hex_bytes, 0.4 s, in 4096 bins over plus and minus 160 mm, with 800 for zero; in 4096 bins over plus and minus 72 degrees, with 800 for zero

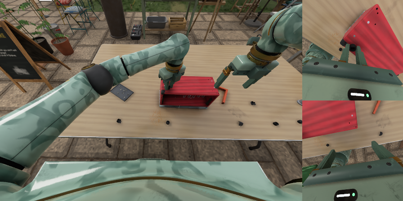R 331 312 278, 0 100 0, 100 0 0, 110. L 92 404 349, 0 100 0, 87 0 48, 20. Base. Head 0 57. Camera 584, 0 84 54, 100 0 0

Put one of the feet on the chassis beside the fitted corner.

8008008008008008000007FC80086C800800800D86800800800800800
